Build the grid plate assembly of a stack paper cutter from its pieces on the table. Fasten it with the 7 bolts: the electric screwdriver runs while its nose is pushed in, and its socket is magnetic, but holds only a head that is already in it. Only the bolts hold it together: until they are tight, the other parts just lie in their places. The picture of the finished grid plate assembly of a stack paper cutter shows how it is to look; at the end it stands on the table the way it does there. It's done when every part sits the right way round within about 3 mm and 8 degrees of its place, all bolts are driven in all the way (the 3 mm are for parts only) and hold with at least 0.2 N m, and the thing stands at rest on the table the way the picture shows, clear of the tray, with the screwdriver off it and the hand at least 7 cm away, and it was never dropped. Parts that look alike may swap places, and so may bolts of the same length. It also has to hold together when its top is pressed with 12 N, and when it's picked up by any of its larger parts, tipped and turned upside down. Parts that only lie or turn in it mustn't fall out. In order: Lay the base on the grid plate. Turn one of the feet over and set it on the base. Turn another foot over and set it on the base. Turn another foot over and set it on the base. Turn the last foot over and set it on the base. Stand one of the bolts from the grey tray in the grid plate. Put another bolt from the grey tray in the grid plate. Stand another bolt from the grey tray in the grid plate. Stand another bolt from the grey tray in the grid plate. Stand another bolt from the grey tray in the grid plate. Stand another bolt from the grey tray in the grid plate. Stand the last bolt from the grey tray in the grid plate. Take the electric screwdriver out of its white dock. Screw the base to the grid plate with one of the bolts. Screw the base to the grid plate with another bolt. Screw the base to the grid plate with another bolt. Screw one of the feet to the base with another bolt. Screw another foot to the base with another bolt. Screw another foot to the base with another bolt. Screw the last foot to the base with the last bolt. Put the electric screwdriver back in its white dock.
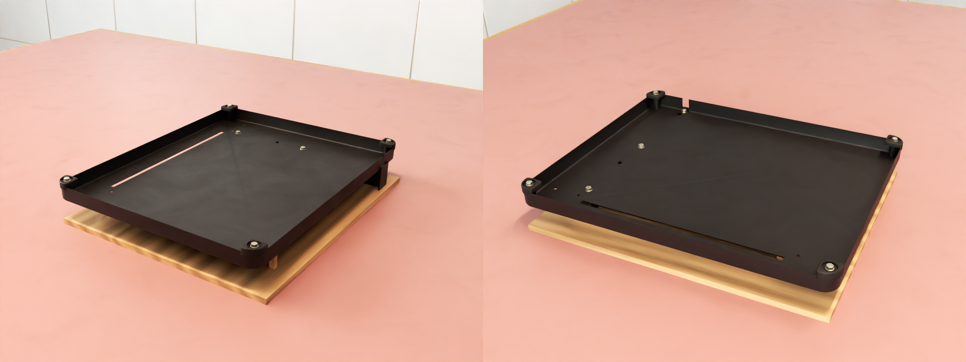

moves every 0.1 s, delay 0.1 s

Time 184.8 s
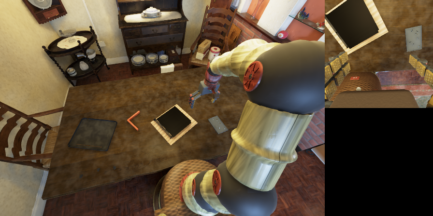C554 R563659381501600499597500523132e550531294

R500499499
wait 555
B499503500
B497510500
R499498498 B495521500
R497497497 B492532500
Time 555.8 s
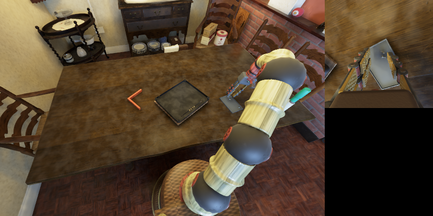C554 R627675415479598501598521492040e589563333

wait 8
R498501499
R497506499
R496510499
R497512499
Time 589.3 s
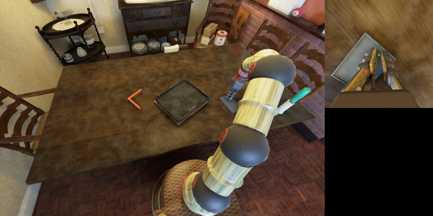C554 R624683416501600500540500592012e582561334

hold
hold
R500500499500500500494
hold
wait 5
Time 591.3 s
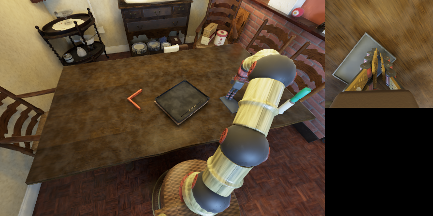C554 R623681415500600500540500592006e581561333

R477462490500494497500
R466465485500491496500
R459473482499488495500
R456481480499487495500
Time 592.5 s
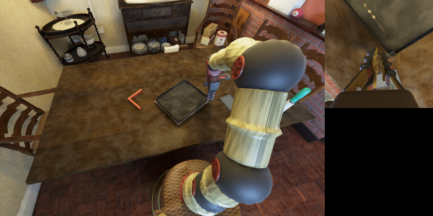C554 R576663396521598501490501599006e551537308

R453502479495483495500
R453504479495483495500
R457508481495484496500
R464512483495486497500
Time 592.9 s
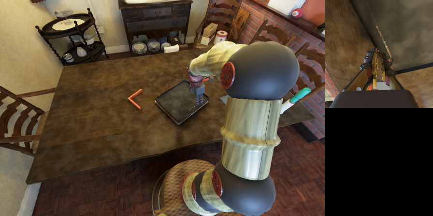C554 R557664388529596501467509594006e543535302

R475513488496490498500
R485511493498494499500
R494506497
hold
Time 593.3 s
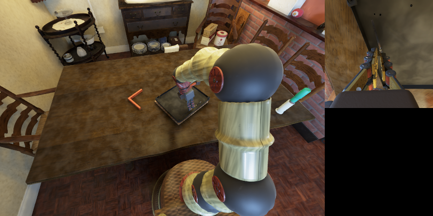C554 R545669383533594501453515587006e538536303

hold
hold
R501499499
hold
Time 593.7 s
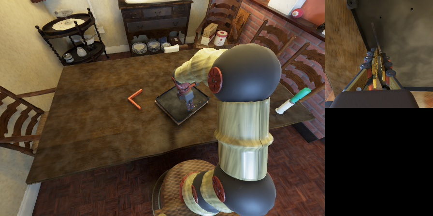C554 R545670382533594501453515587006e538536303

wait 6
R501500499
R501503499500501500500
R501506498
R500508498
R500508498
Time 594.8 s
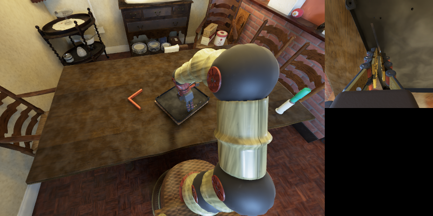C554 R545671382533594501454515587006e538537304

R501506499501501500500
R502503499
hold
hold
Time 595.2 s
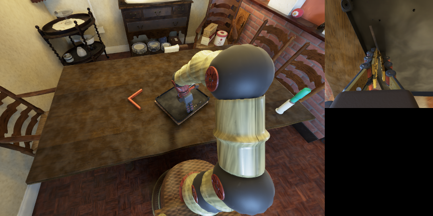C554 R545675382533594501455515588006e538538305

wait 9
R501499499500500500506
hold
hold
hold
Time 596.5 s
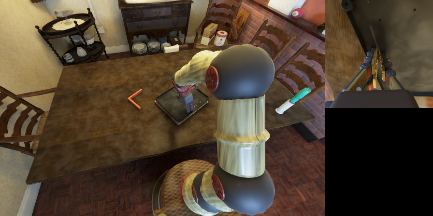C554 R545675382533594501455515588009e538538305

hold
hold
hold
hold
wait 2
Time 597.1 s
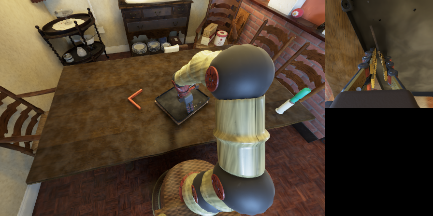C554 R545675382533594501455515588012e538538305

hold
hold
hold
hold
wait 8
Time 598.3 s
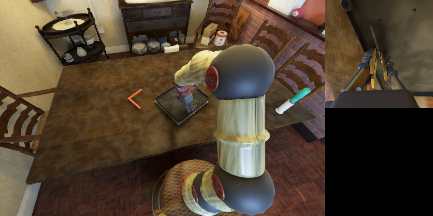C554 R545675382533594501455515588012e538538305

hold
hold
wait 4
R501497500
R502493500500501500500
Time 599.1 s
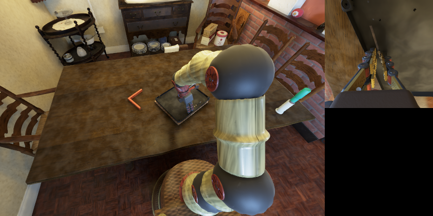C554 R545675382533594501455515588012e538538305

R505487500501504501528
R513480500504510502500
R521477501507518503500
R530479504510526504500
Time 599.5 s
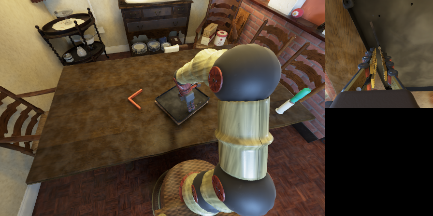C554 R548670382532595501460513591012e540536302

R535486506511531505500
R538491506511534506500
R539495505510535506500
R539497504510535506500
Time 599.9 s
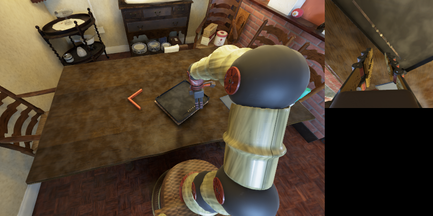C554 R560664385525597503500497600034e545534298

R538498503510535506500
R537498503509535506500
R537499503508535506500
R536500504507535506500
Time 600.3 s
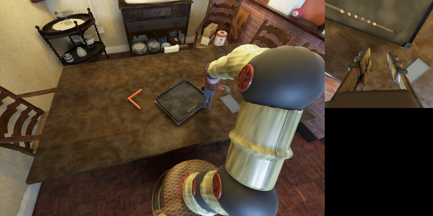C554 R576664387518598505549487586040e551535298

R536499504507535507500
R538498505507535507500
R540498504506535507500
R540498504505535508500
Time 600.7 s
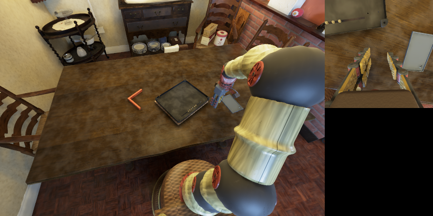C554 R592664389510599508585487550040e557536300

R538497503504535508500
R538497503504535509500
R538496503503535509500
R539497503502535509500
